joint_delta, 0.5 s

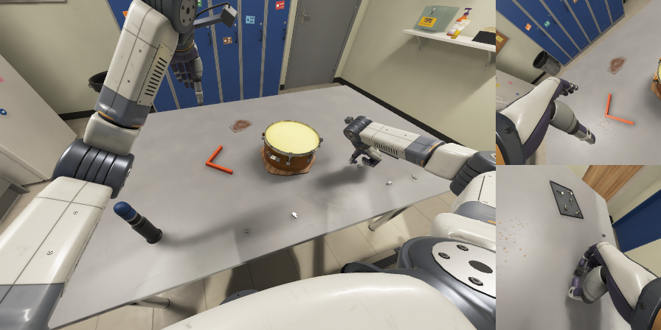R joints 61 75 -76 80 51 -91 117, 457 -646 13, 0 0 -100, -31 -95 0, 14, tips 17 26 107, 17 67 108, 6 43 74, -10 40 66, -21 39 59. L joints 82 -4 -39 77 27 -114 44, 620 -28 346, 0 0 -100, -100 0 0, 96, tips 15 12 123, 21 -106 124, 4 -106 125, -13 -107 122, -28 -104 102. Torso joints 605. Base. Head -17 48. Camera 126 -24 555, 64 -20 -74, -30 -95 0

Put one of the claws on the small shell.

R493502499496500510500501t500500500i500500500m500500500r500500499l500500500
